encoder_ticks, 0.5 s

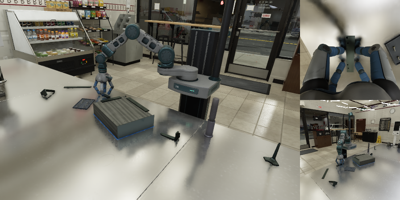R joints 50 10 52 86 0 42 -6, 389 -514 783, -1 0 -100, 59 -81 -1, 52, tips 0 -36 157, 35 0 157, 0 35 157, -35 0 157. Torso joints 588. Base. Camera 1334 531 1358, -76 -50 -41, -57 82 5
2621,2157,2640,3025,2050,2529,1980,52,0,-36,157,35,0,157,0,35,157,-35,0,157,588,0,0,2048

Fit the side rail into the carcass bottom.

2621,2157,2646,3025,2050,2523,1979,48,0,-35,157,35,0,157,0,34,157,-35,0,157,588,0,0,2048
